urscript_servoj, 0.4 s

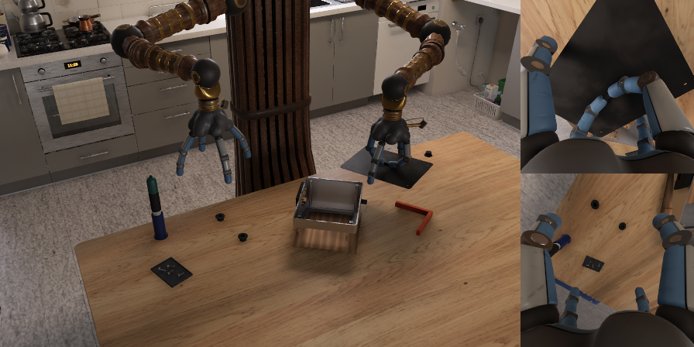R joints 79 82 -92 102 82 -90 23, 608 -544 1059, 0 0 -100, 100 0 0, 195, tips 0 -110 179, 109 0 179, 0 109 179, -109 0 179. L joints 24 72 -94 85 73 -85 -90, 712 31 937, -1 0 -100, 89 46 -1, 11, tips 0 16 162, 115 0 177, 0 -15 162, -116 0 177. Torso joints 435. Base. Camera 1919 -975 1832, -78 35 -51, 43 90 -4
servoj([1.3777, 1.4366, -1.6022, 1.7834, 1.4296, -1.5631, 0.4049]) # right
rq_move(0) # right
set_thumb([0.000, -0.110, 0.179]) # right
set_index([0.109, 0.000, 0.179]) # right
set_middle([0.000, 0.109, 0.179]) # right
set_ring([-0.109, 0.000, 0.179]) # right
servoj([0.4265, 1.2623, -1.6427, 1.4905, 1.2730, -1.4749, -1.5768]) # left
rq_move(240) # left
set_thumb([0.000, 0.016, 0.162]) # left
set_index([0.115, 0.000, 0.177]) # left
set_middle([0.000, -0.015, 0.162]) # left
set_ring([-0.116, 0.000, 0.177]) # left
set_torso([0.435])
set_base([0.000, 0.000, 0.0000])

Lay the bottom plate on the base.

servoj([1.3781, 1.4350, -1.6036, 1.7840, 1.4279, -1.5616, 0.4053]) # right
servoj([0.3069, 1.2758, -1.6448, 1.4338, 1.2904, -1.4577, -1.8128]) # left
rq_move(255) # left
set_thumb([0.000, 0.001, 0.151]) # left
set_index([0.116, 0.000, 0.177]) # left
set_middle([0.001, 0.008, 0.142]) # left
set_torso([0.437])
set_base([0.000, 0.000, -0.0001])
